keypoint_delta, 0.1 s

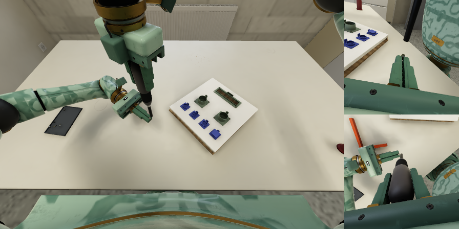R -71 211 225, 0 100 0, 82 0 -57, 34. L -91 405 235, 80 19 -57, -58 -2 -82, 2. Base. Head 0 58. Camera 510, 0 85 53, 100 0 0

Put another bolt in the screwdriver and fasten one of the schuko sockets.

R498507500528499480472499519 L503503498504498505498497497 B500500500
